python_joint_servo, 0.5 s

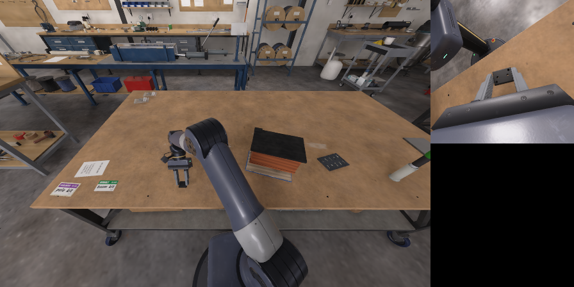R joints -36 61 61 17 95 46, 384 316 55, -63 -10 -77, 16 95 -26, 42. Torso joints 430. Base. Head 0 45. Camera 22 155 697, 70 0 -71, 0 -100 0
arm.servo_j([-0.629, 1.060, 1.063, 0.294, 1.650, 0.808])
arm.gripper.move(0.042)
torso.move(0.430)
base.move(0.000, 0.000, 0.000)
head.move(-0.001, 0.792)

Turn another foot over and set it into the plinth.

arm.servo_j([-0.751, 1.023, 1.034, -0.034, 1.682, 1.328])
arm.gripper.move(0.032)
